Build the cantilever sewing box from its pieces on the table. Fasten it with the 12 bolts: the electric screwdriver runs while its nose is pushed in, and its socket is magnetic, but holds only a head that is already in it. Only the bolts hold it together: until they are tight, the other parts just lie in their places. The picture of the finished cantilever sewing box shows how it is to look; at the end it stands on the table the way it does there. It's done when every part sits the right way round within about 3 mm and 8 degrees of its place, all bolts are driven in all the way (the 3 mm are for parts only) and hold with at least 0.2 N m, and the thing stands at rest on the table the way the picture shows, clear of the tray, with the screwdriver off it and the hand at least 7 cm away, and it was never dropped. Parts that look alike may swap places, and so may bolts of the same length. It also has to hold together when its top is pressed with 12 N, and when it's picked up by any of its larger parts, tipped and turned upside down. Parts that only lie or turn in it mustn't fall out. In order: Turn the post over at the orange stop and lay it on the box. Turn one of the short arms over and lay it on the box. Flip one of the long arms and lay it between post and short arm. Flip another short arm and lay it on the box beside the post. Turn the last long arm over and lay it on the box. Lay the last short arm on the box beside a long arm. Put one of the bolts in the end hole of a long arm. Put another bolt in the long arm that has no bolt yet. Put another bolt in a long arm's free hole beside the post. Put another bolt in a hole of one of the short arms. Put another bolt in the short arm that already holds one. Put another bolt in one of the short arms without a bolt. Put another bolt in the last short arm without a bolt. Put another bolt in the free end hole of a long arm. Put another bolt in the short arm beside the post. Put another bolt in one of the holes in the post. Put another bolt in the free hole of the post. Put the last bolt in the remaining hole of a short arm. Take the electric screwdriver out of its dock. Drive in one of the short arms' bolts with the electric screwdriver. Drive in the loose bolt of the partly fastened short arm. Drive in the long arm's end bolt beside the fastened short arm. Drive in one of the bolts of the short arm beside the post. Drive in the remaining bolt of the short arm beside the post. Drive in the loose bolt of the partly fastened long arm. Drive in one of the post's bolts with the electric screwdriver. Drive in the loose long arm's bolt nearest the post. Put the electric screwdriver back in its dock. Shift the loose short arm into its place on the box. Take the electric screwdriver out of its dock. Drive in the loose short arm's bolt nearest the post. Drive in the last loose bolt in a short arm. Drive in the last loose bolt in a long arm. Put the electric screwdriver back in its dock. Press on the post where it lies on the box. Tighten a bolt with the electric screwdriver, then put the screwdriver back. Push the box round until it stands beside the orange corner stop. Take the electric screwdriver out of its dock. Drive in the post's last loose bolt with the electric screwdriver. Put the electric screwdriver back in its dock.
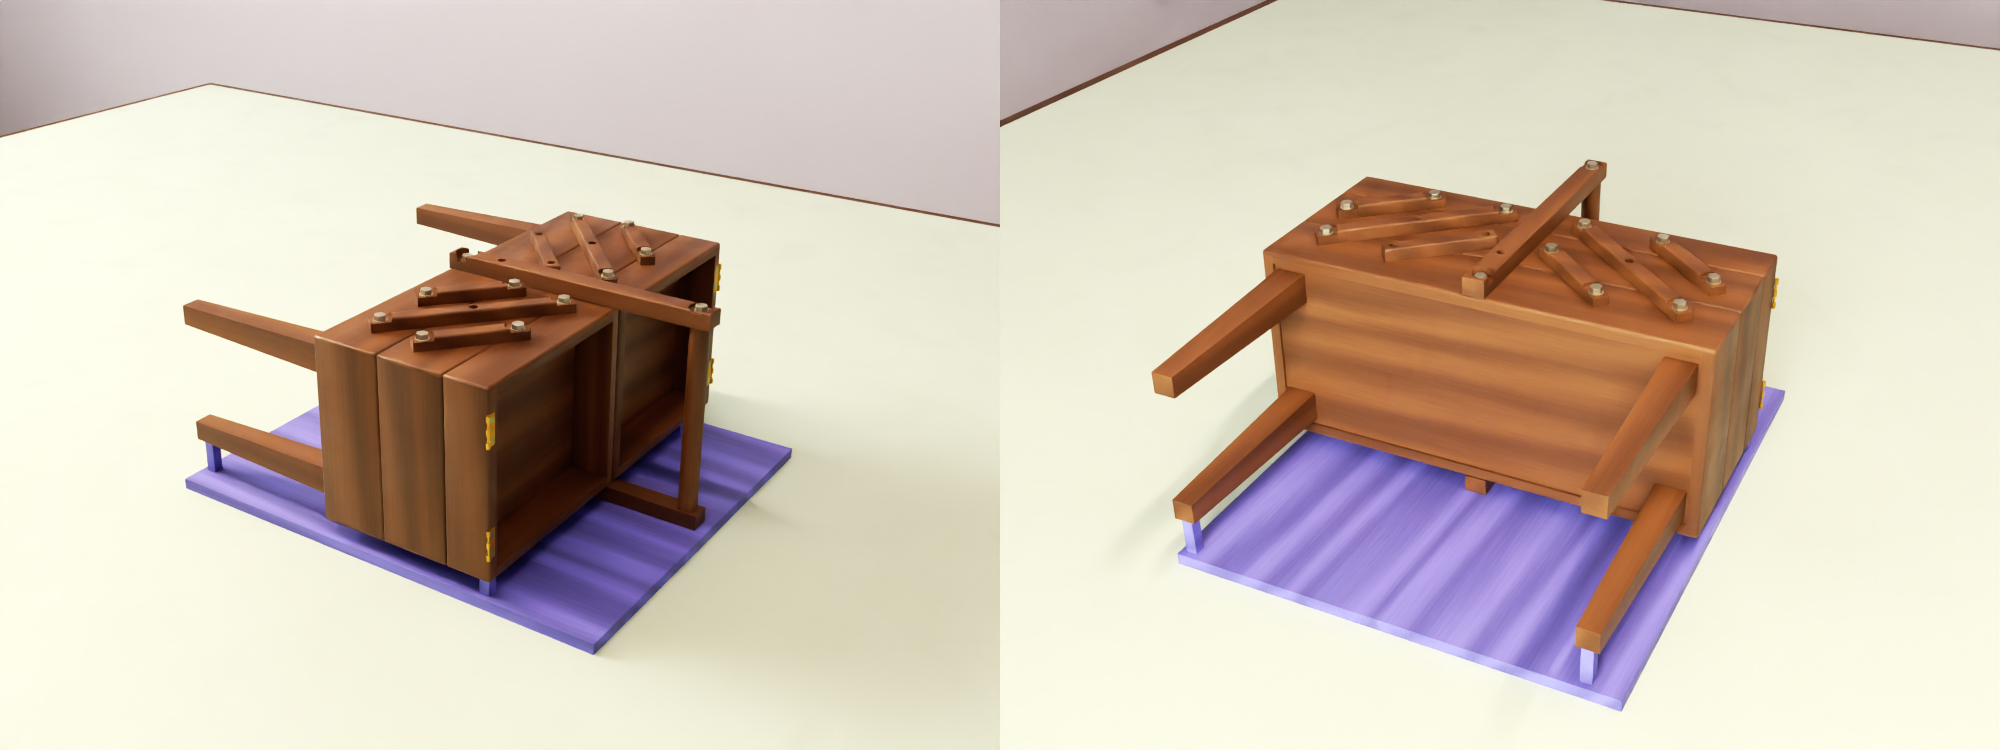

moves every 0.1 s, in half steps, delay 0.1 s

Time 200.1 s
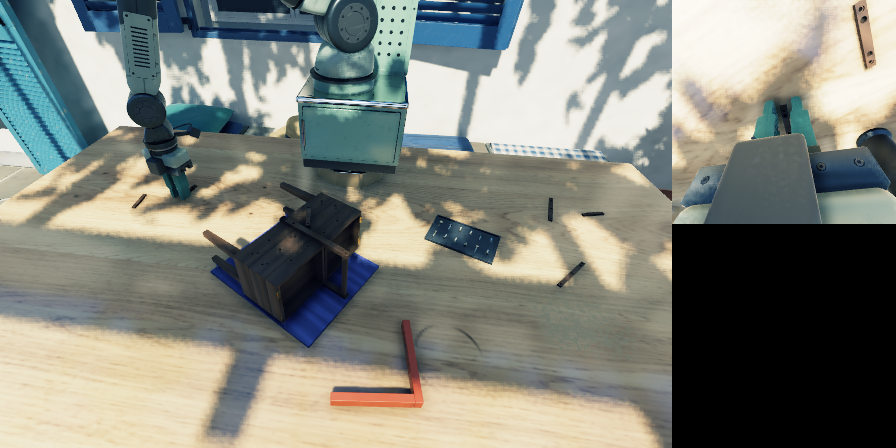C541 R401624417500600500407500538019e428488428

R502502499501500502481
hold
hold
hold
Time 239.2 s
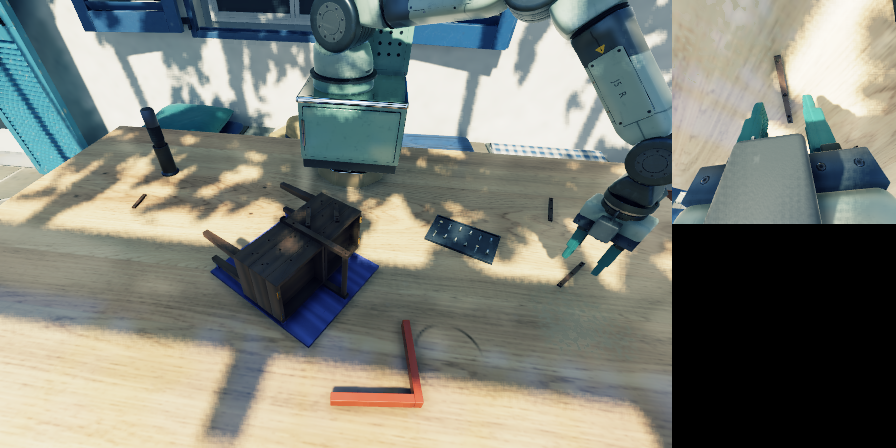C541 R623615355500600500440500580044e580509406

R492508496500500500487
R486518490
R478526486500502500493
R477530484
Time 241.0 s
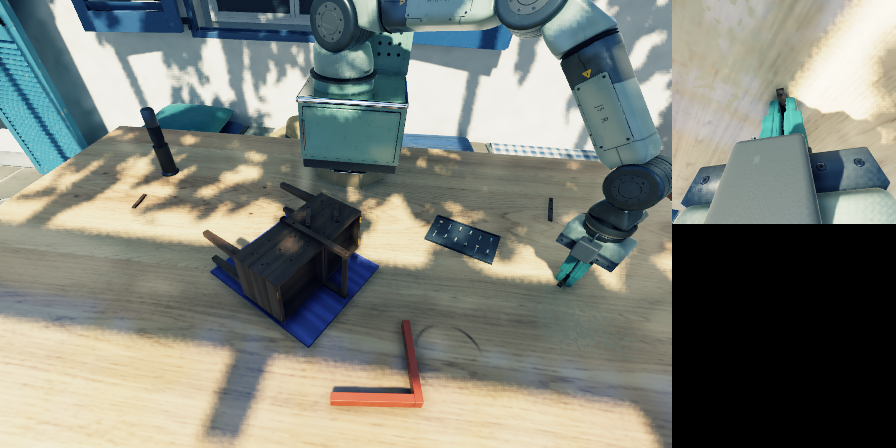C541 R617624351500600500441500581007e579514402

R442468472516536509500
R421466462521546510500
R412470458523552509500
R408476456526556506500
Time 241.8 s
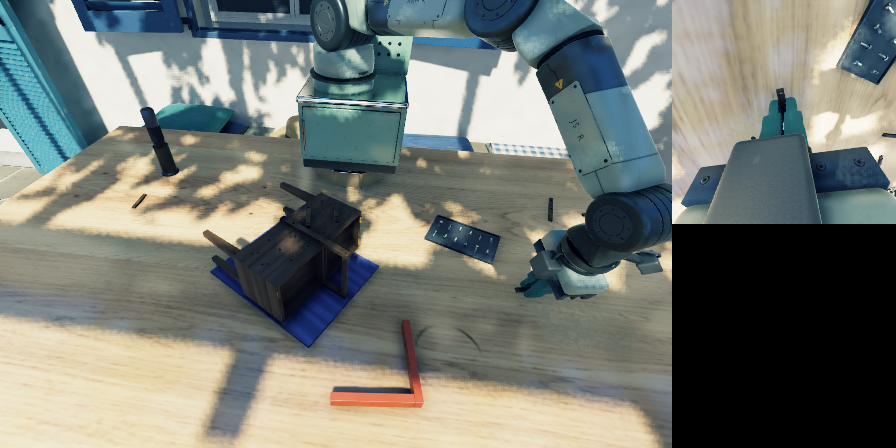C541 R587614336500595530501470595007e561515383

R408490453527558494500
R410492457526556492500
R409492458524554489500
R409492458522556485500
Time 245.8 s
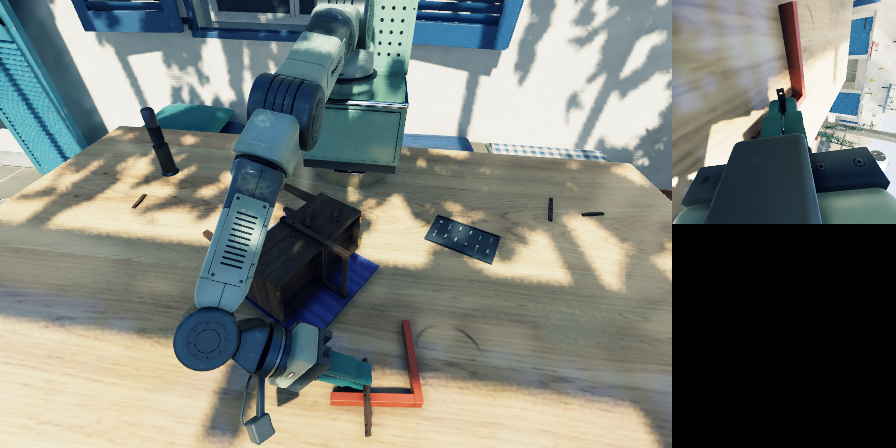C541 R514618300587549499549413500007e483547368

hold
hold
hold
hold
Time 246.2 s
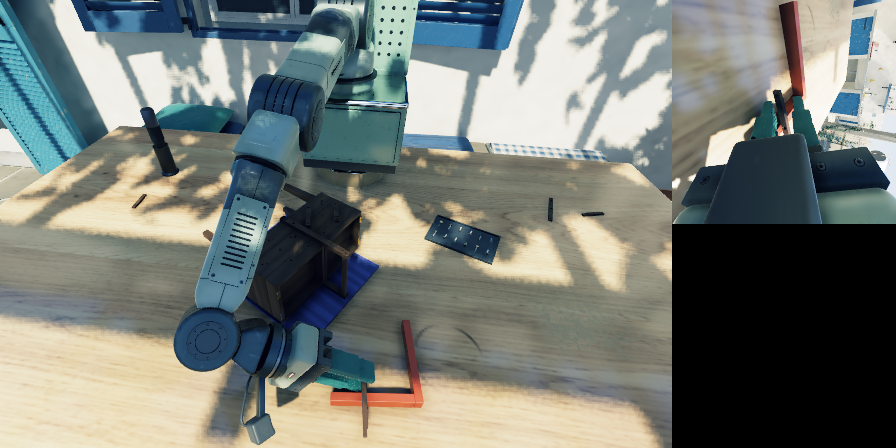C541 R514618300587549499549413500022e483548368

hold
R500500500499500503500
R499502498501500509500
R499502498500500517500e524458486
R500502500501500531500
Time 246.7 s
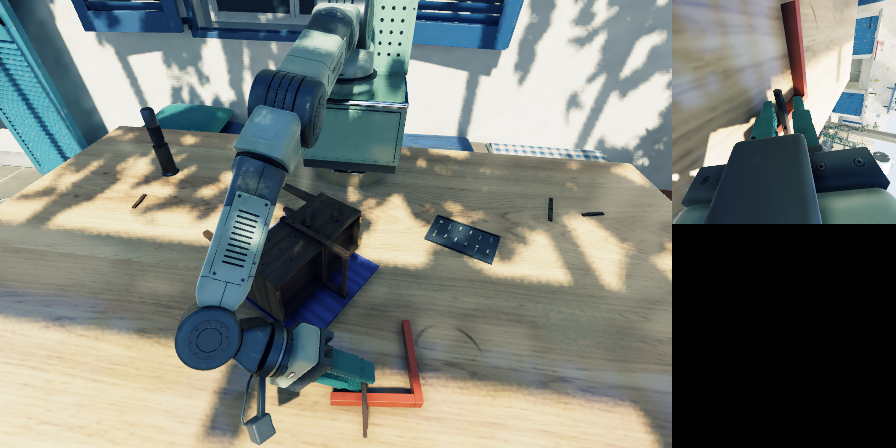C541 R514619300585552499552415500022e484546367

R500500500500500543500
R497500499500500550500
R496502501503500554500
R498500501502500557500
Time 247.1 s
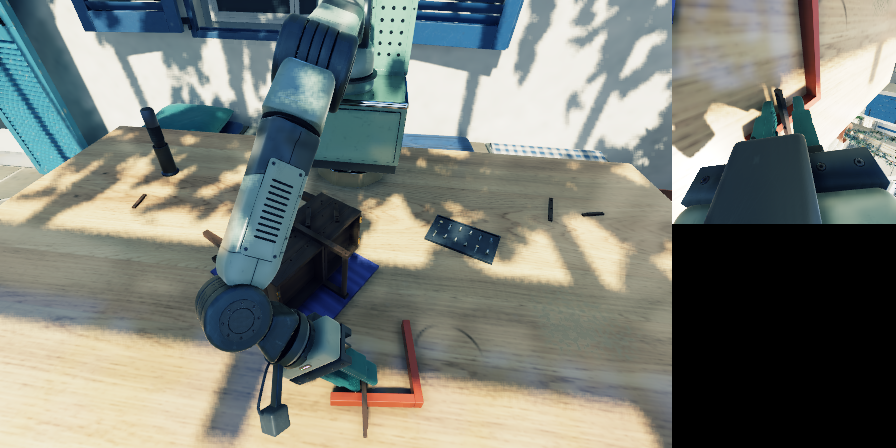C541 R513619300566576499576434499022e494529364

R498500501503500554500
R499500498501500555500
R497504499500500553500
R500502500501498552500
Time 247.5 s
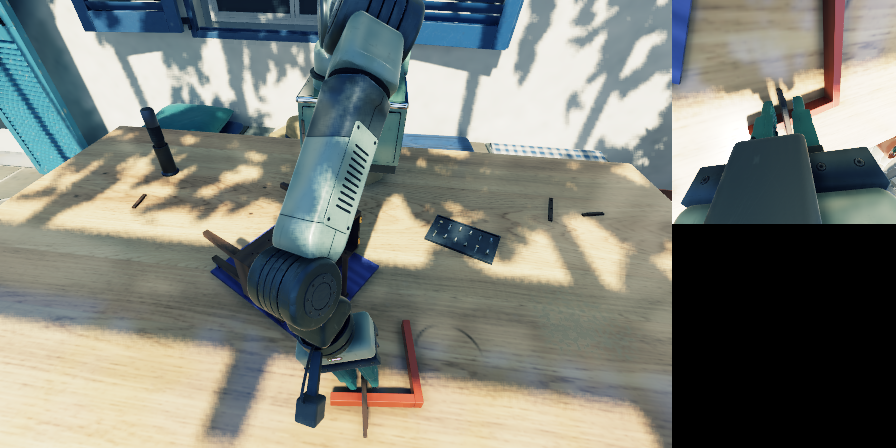C541 R513619300532595499595468499022e512518364

R498502501503500547500
R500502500501500538500
R500500500500500524478
R502500499
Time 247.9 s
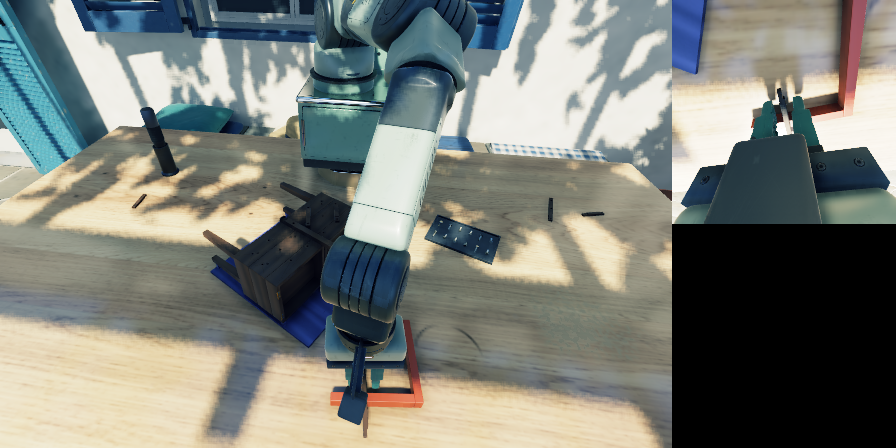C541 R513619300503600500600497499022e528518367

hold
hold
hold
hold
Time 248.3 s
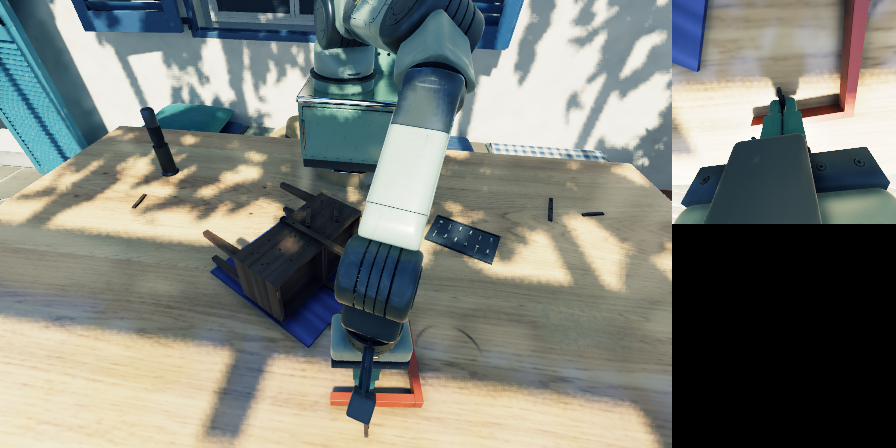C541 R513619300500600499600500499006e531518367

hold
R500500500500500493500
R500500500500500483500
R498498501501500470500
R498498501499500460500
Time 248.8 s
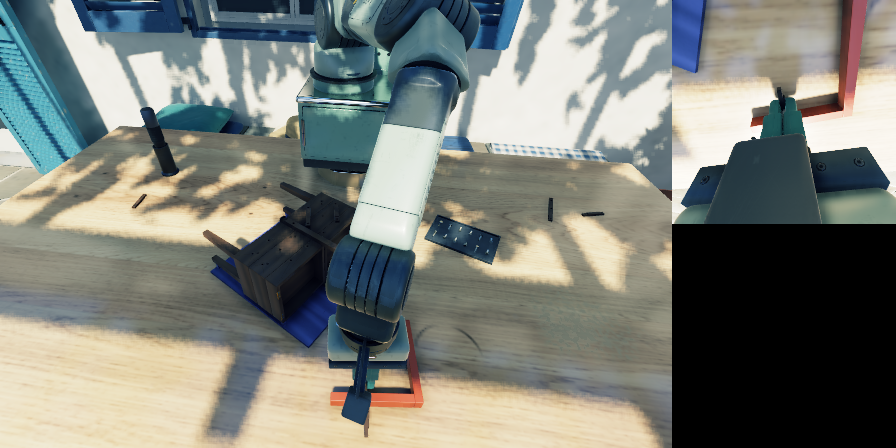C541 R513619300506600500600494499006e528518367

R498498501498500451500
R500498500499500448500
R499498498500500447500
R500498500499500448500
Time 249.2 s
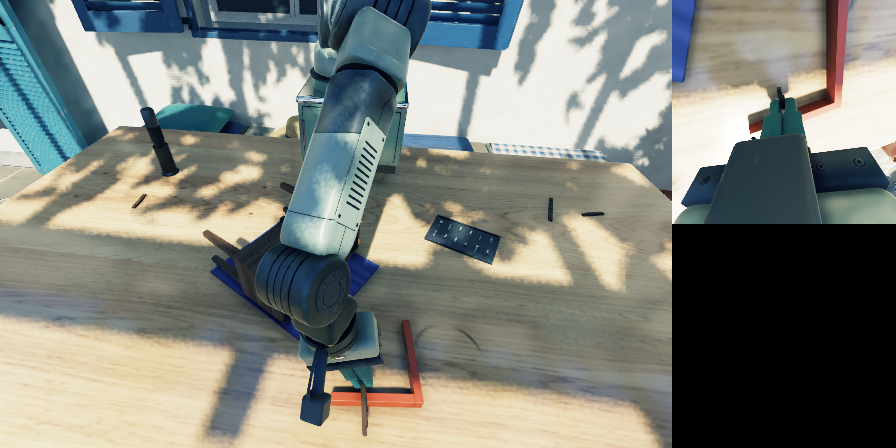C541 R513619300537593499593463499006e511518364

R497500499498500451500
R500500500499500455500
R500500500499500460500
R498500501499500467500
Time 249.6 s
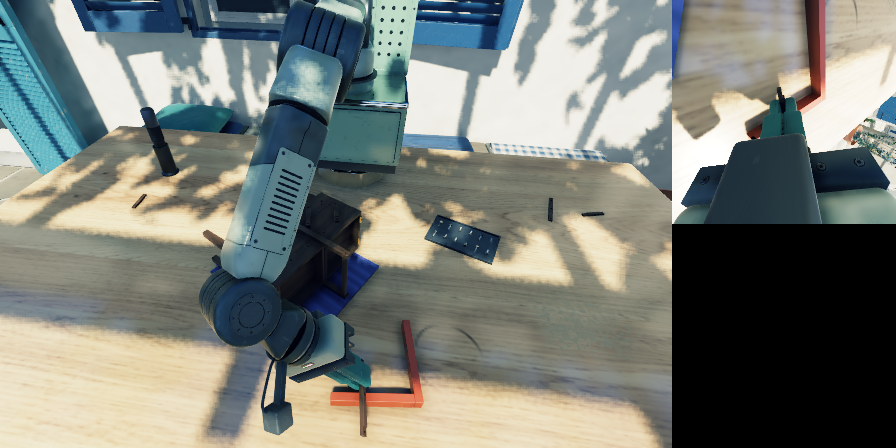C541 R513619300566575499575434500006e495528364

R498500501499500477500
R500500500500500486516
hold
hold
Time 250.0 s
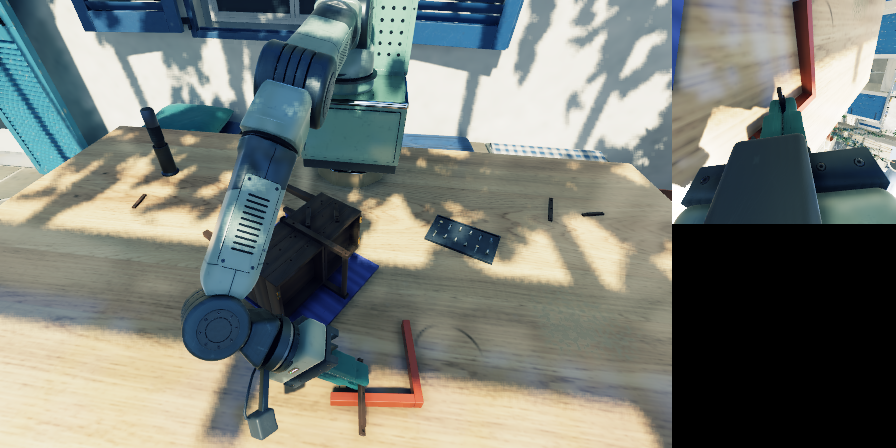C541 R512619300579562499562421500006e487537365

hold
hold
hold
R500500500499500503500
R500500500501500509500
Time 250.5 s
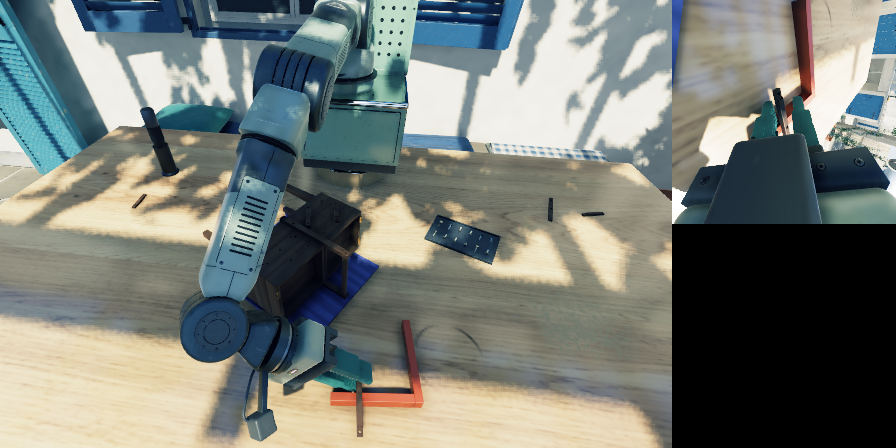C541 R512619300579561499561421500022e487538365

R498500501501500519504
R497500499501500533500e551440490
R497500499501500545500
R497498499501500552500
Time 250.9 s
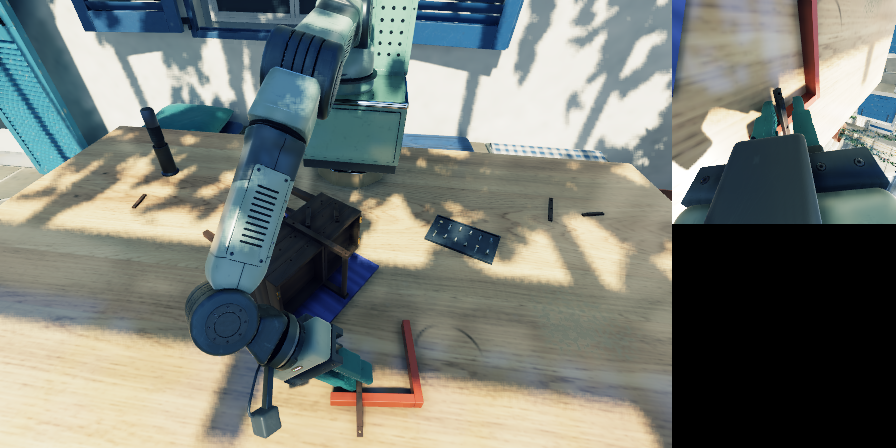C541 R512619300571571499571429499025e492531364

R494498502501500555500
R498494501500500558500
R497492499500500558500
R498492494501500552500
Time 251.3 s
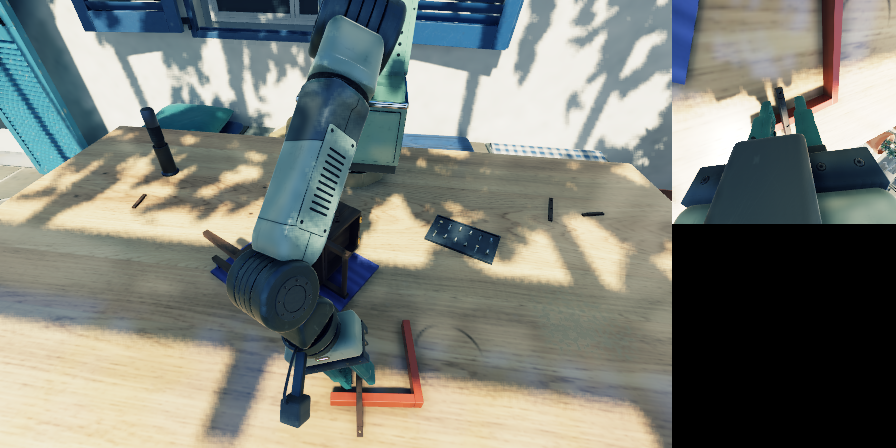C541 R512618300539592499592461499026e510518364

R498492489501500545504
R501494480500500536500
R500496471501500526503
R498498475501500516500
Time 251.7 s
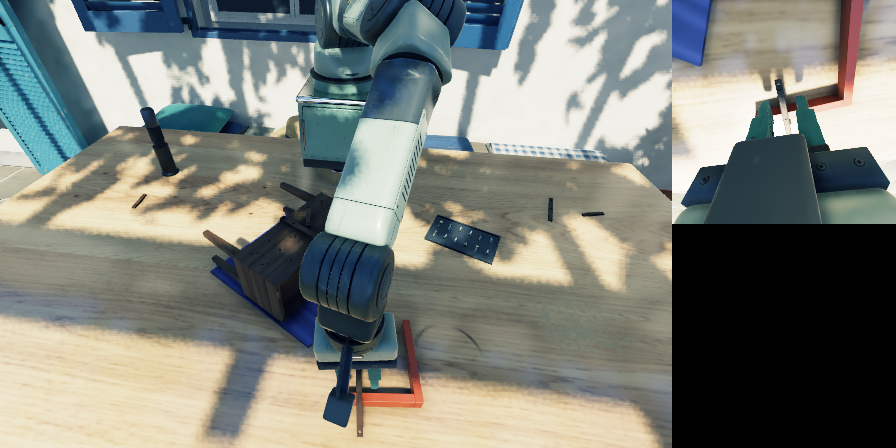C541 R511617298508600499600492499030e525517366

R499500484501500509500
R500500490
hold
hold
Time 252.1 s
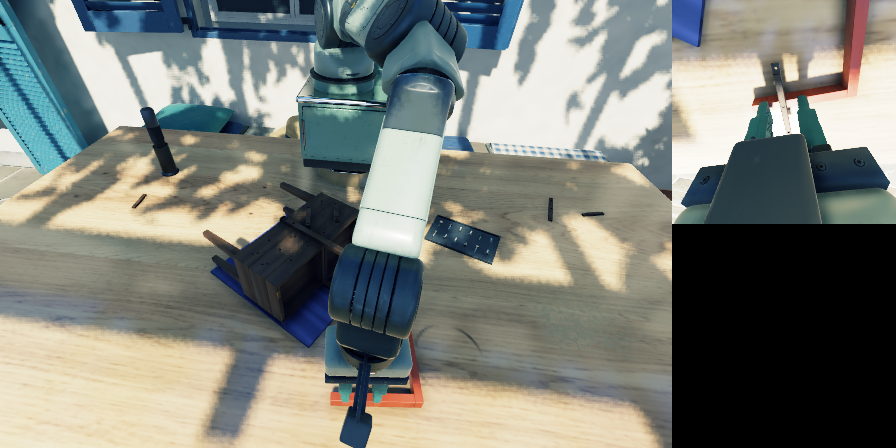C541 R511616294500600500600500499032e526522366

hold
hold
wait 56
R500500500500500500497
R500502500
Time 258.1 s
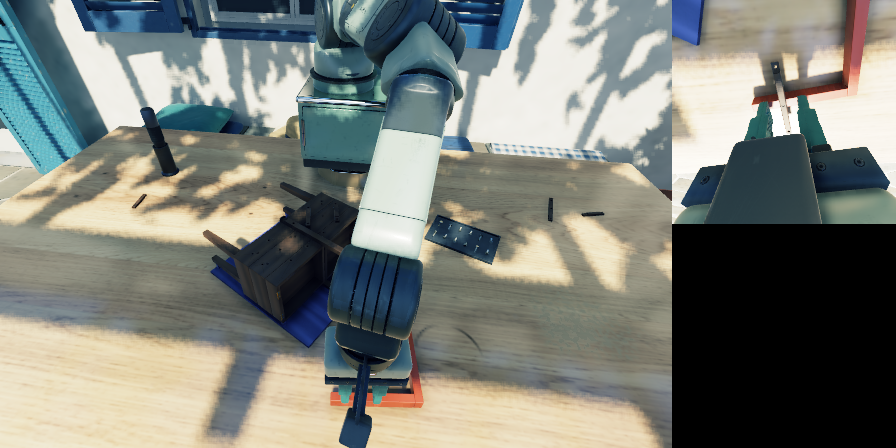C541 R511616294500600500600500499032e526523366

R498506501500500500492
R498510501500502500500
R498510501500502500497
R500510500500502500500
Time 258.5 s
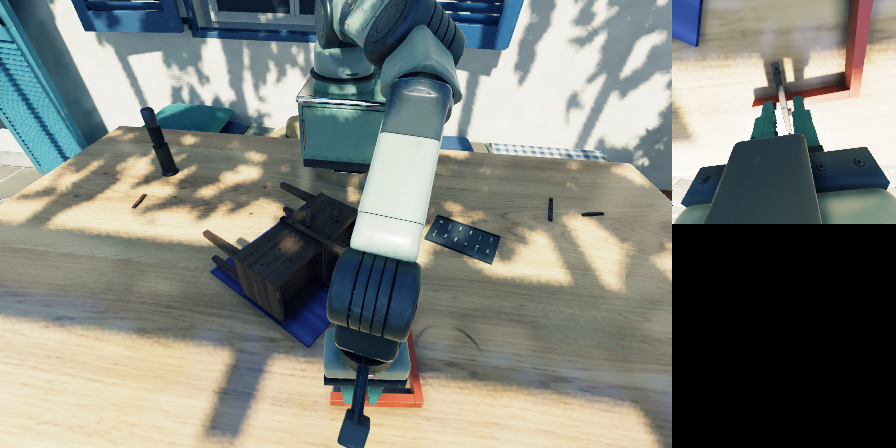C541 R511618294500600500600500498019e526523366

R500508500
R501506502
R500502500500500500487
hold
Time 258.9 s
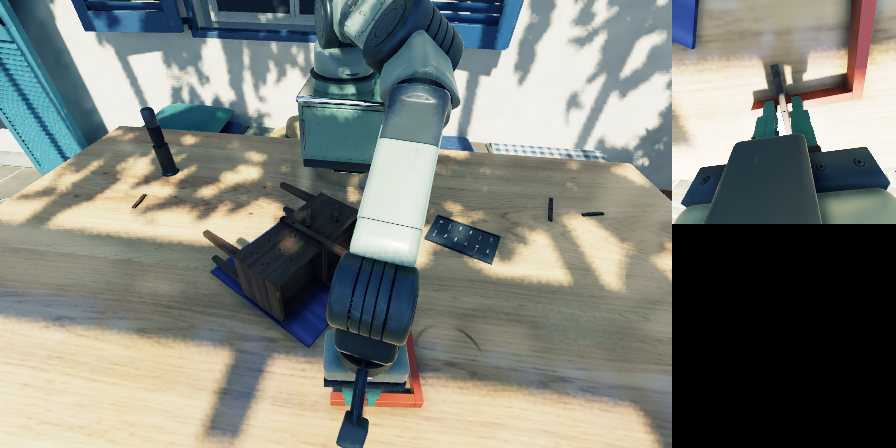C541 R511619294500600500600500497013e526524366

hold
hold
R499494503500498500497
R501482504500496500504
R498464511500486500500
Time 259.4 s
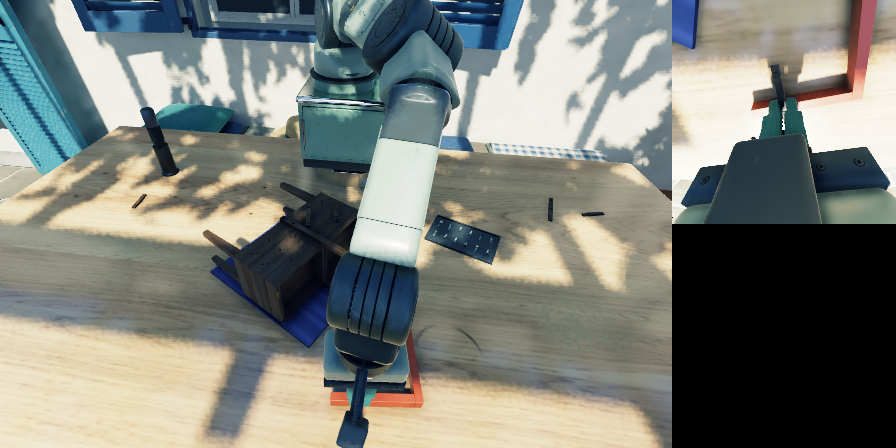C541 R511619294500600500600500498008e526524366

R495446521500474500500
R492438532500460500500
R494438541500448500500
R491446544501442502500
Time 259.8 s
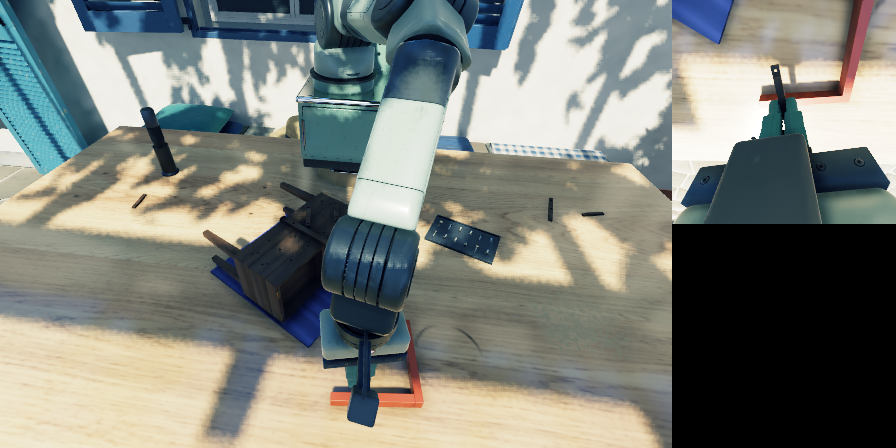C541 R510609298500600500599500515008e528512368

R490454546501438502500e507428524
R491460547500438500500
R491466547500438500500
R491468547502438499500
